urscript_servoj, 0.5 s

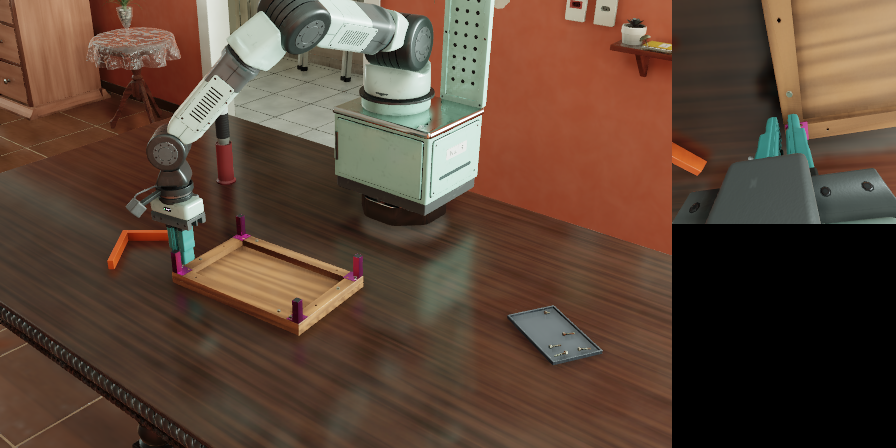R joints -9 67 -34 88 52 43 123, 522 -144 46, 0 3 -100, -12 99 3, 11. Camera 1365 983 815, -67 -58 -46, -65 76 0
servoj([-0.1522, 1.1635, -0.5874, 1.5381, 0.9126, 0.7494, 2.1533])
rq_move(225)

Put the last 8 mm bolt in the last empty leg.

servoj([-0.1097, 1.1442, -0.5910, 1.5568, 0.9054, 0.7521, 2.1060])
